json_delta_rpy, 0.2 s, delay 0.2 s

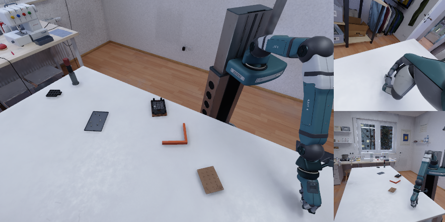R 683 -231 22, 7 16 -99, 81 -58 -3, 1, tips 17 34 106, 18 57 108, 7 43 68. Base. Camera 660 -846 780, -63 31 -71, 43 90 2

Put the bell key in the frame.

{"arm": {"position": {"x": -13.3, "y": -10.5, "z": 1.8}, "rotation": {"roll": -2.1, "pitch": 5.0, "yaw": 5.9}}}
